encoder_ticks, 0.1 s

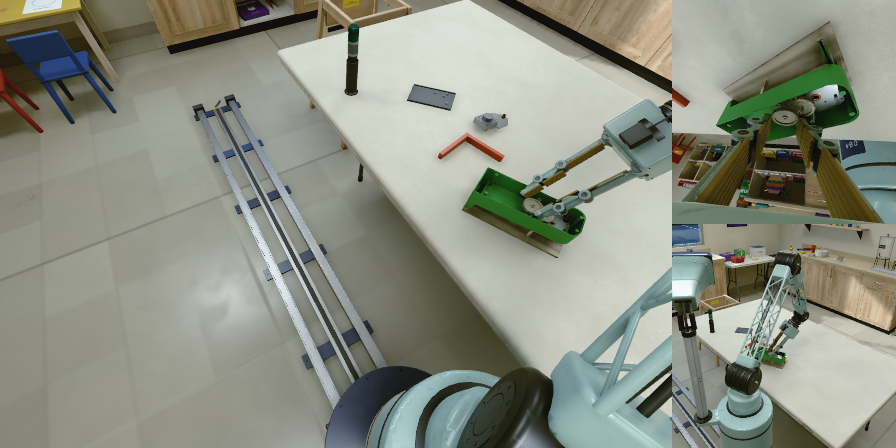R joints 40 39 115 26 64 14, 509 -232 98, -14 64 -76, -96 -26 -4, 45. Torso joints 7. Base. Head 2 57. Camera 50 213 664, 55 2 -84, 4 -100 0
2504,2488,3353,2346,2779,2211,45,7,0,0,2048,2076,2692

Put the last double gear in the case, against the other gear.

2484,2497,3332,2305,2800,2200,39,7,0,0,2048,2076,2692
